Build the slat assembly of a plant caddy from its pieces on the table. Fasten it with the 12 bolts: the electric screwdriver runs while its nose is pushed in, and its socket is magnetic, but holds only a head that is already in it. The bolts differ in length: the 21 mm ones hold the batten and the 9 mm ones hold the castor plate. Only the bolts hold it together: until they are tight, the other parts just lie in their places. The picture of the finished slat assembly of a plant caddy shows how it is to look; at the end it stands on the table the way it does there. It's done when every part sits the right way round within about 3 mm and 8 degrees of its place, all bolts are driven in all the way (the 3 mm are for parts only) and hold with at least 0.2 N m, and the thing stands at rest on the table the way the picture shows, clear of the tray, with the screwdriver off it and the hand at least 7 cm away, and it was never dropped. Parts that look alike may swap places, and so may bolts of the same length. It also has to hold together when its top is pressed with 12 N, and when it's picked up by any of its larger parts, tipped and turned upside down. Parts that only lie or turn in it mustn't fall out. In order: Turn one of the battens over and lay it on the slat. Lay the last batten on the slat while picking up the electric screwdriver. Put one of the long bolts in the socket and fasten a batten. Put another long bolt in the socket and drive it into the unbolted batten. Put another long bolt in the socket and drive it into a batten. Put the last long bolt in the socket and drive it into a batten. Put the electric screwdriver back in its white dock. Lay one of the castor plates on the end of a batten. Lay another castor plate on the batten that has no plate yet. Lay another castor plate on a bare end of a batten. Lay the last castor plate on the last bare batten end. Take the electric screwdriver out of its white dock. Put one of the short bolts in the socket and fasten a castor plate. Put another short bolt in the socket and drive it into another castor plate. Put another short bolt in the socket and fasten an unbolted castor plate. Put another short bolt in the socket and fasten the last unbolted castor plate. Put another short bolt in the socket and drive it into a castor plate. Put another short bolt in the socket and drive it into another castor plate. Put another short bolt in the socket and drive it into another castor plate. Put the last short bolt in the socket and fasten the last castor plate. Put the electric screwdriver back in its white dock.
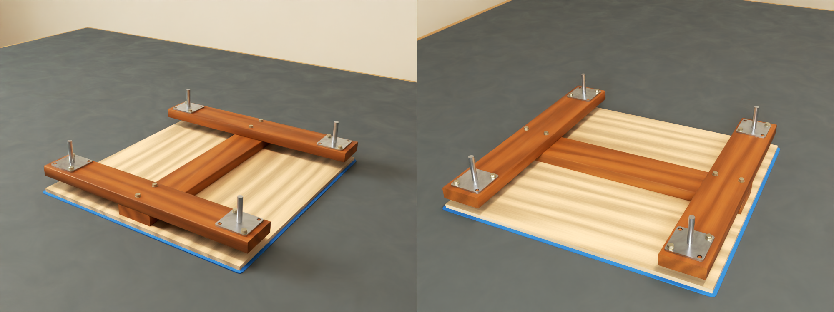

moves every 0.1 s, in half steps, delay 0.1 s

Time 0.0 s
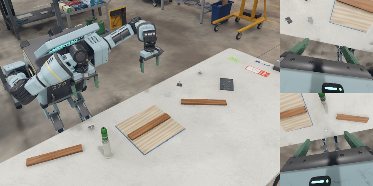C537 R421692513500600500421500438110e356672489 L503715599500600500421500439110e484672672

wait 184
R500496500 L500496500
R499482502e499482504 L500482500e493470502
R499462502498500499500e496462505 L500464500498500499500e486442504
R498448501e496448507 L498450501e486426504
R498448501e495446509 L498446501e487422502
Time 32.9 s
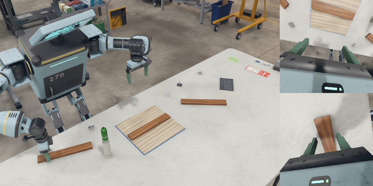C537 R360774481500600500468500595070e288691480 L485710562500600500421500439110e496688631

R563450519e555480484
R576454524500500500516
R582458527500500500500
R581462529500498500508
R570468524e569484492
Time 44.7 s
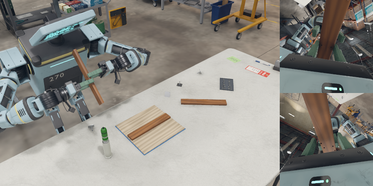C537 R429680515579500561457571556070e313706479 L423674517421502438543429444046e492703618

R459502471 L538504526501500498500
R440502456 L556520534504500489500
R430508447493498504500 L571536534505502476500e511488552
R428522449473498513500 L577550530506504468500
R429534451456496522500 L580556527507504464500
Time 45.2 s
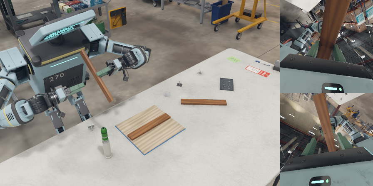C537 R419680507579501561457571555070e301706479 L433677524422508438538427443046e493703628

R433540454448494526500 L582560527507504463500
R434542455445492529500 L582560527507504463500
R435544453445488529500e477450499 L582560527509506463500e504478520
R435544453447486530500 L581560529510508461500
R433544452448484532500 L581562529510508461500
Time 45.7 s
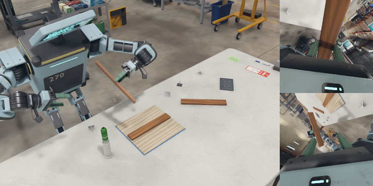C537 R398691492569548554436576514070e290693479 L458694533428540444507423436046e495699636

R431542452450482533500 L584560528509508463500
R431540454452480533500 L584558528511510464500
R429540453453478536500 L583558530511512464500
R429540451455476536500 L584558528511512464500
R429538451457474537500e498480499 L585558528513512464500e502486494
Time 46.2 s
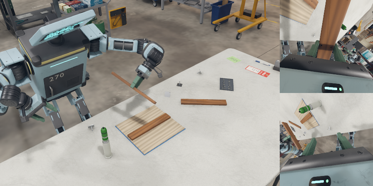C537 R379703479541586532419550470070e288686479 L480711541442568455475433430046e495696638

R431534452459474538500 L585558528512514466500
R434530455464474537500 L585556528512514466500
R449524463474478532500 L585556528514514467500
R464516474482486524500e500488500 L585554528514514467500
R483508488490492512500 L585554530514516467500
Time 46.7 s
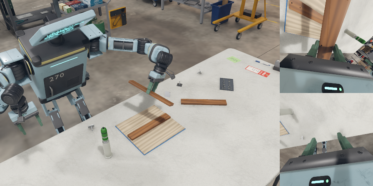C537 R362711467508599506419510442070e287683479 L502725549461587470450452428046e495694635

R495502496 L587554531516516467500
L587554531518516468500
L585556528518518468500e499496477
L582556527518518468500
L570560524516516474500
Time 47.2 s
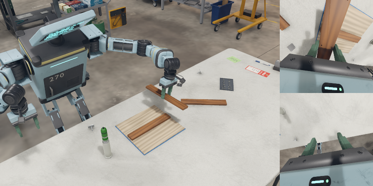C537 R359712464500600500422500438070e287682480 L528742559487599491427485433046e495694630

L546572514511508485500
L522578505504504493500
L508568500
L502548499499500498500
L501524498
